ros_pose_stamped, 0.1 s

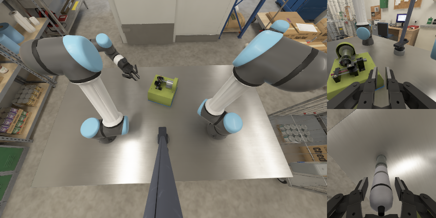R 507 -642 194, 0 0 -100, -87 50 0, 56. L 420 180 204, -69 -68 -23, -70 71 0, 17. Camera -102 -2 840, 39 -1 -92, -3 -100 0
right_pose: {position: {x: 0.5065, y: -0.6416, z: 0.1943}, orientation: {x: -0.500, y: 0.866, z: 0.001, w: 0.001}}
right_gripper: {position: 0.0560}
left_pose: {position: {x: 0.4205, y: 0.1804, z: 0.2045}, orientation: {x: 0.297, y: -0.726, z: 0.235, w: 0.574}}
left_gripper: {position: 0.0170}

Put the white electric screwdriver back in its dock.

right_pose: {position: {x: 0.5065, y: -0.6416, z: 0.1963}, orientation: {x: -0.500, y: 0.866, z: 0.002, w: 0.001}}
left_pose: {position: {x: 0.4205, y: 0.1820, z: 0.2050}, orientation: {x: 0.298, y: -0.725, z: 0.235, w: 0.575}}
